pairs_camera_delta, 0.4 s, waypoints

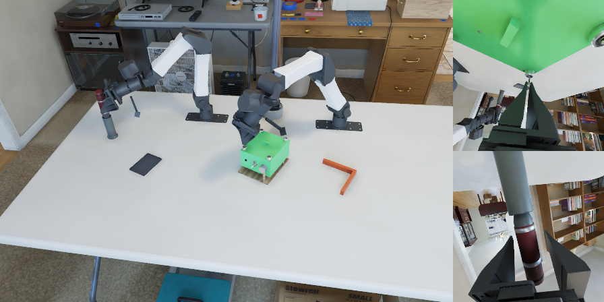R -523 -183 1561, -91 41 0, 26 60 -75, 60. L 69 -33 1358, -53 60 60, -14 63 -76, 6. Camera 979, -5 -77 -64

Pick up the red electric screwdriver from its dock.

R: position x=-7 y=+2 z=+1 rotation rx=+0.2 ry=+0.0 rz=+0.6 grip=-37 | L: position x=+0 y=+3 z=+1 rotation rx=+0.2 ry=+0.2 rz=-0.3 grip=-3
